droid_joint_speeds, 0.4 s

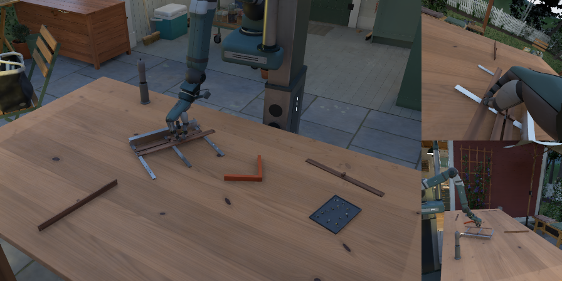R joints -78 53 115 -28 28, 144 532 72, -25 16 -95, 56 83 -1, 0, tips 16 37 124, 16 55 125, 7 45 63. Torso joints 711. Base. Camera -505 1593 880, 37 -75 -55, -90 -44 -1

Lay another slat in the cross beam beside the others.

[-0.01, 0.05, -0.03, -0.02, -0.01, 1.00, 0.000, 0.000, 0.000, 0.000, 0.000, 0.000, 0.000, 0.000, 0.000, 0.000, -0.001, 0.000, -0.002]
